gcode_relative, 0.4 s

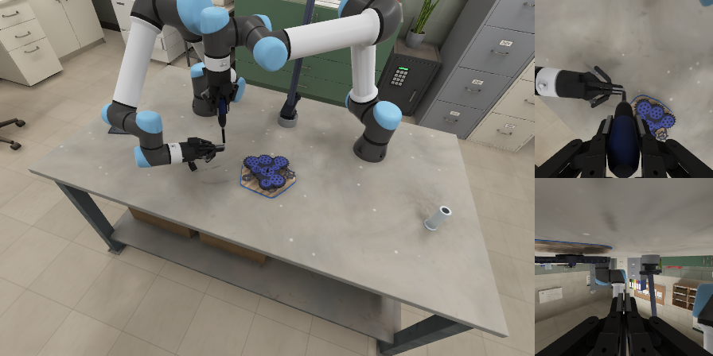R 403 -186 90, -70 69 -18, -71 -71 0, 2. L 389 -168 273, -2 0 -100, -81 58 1, 30. Camera 1088 195 796, -65 -16 -75, -32 95 7

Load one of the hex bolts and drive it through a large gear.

T1 G91 G1 X0.0 Y0.0 Z0.0 A0.0 B0.0 C0.0 S0.1
T2 G91 G1 X0.7 Y1.5 Z-0.3 A0.2 B-0.2 C15.8 S20.0
